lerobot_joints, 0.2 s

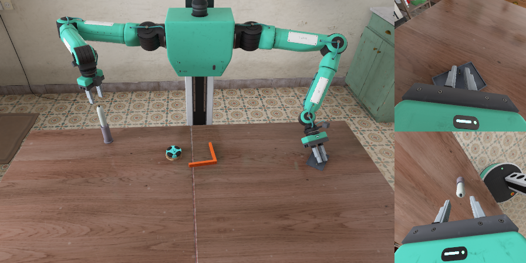R joints 60 97 -54 128 -83 93 -32, 370 -470 267, -1 0 -100, -90 43 0, 48. L joints 74 84 -120 108 -9 -41 -66, 521 571 22, 75 28 -60, 35 -94 0, 19. Torso joints 628. Base. Camera 1443 -4 989, -76 -1 -65, 0 100 0
{"right_j1.pos": 59.7, "right_j2.pos": 97.5, "right_j3.pos": -53.6, "right_j4.pos": 128.3, "right_j5.pos": -83.1, "right_j6.pos": 92.9, "right_j7.pos": -32.5, "right_grip.pos": 44, "left_j1.pos": 74.4, "left_j2.pos": 83.5, "left_j3.pos": -120.2, "left_j4.pos": 108.5, "left_j5.pos": -8.7, "left_j6.pos": -41.2, "left_j7.pos": -65.6, "left_grip.pos": 17, "t1.pos": 628.3, "forward.pos": 0.0, "left.pos": 0.0, "turn_left.pos": 0.0}

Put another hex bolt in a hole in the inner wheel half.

{"right_j1.pos": 59.7, "right_j2.pos": 97.5, "right_j3.pos": -53.6, "right_j4.pos": 128.3, "right_j5.pos": -83.1, "right_j6.pos": 92.9, "right_j7.pos": -32.5, "right_grip.pos": 44, "left_j1.pos": 73.9, "left_j2.pos": 83.1, "left_j3.pos": -120.3, "left_j4.pos": 108.2, "left_j5.pos": -9.1, "left_j6.pos": -41.3, "left_j7.pos": -64.9, "left_grip.pos": 17, "t1.pos": 628.3, "forward.pos": 0.0, "left.pos": 0.0, "turn_left.pos": 0.0}
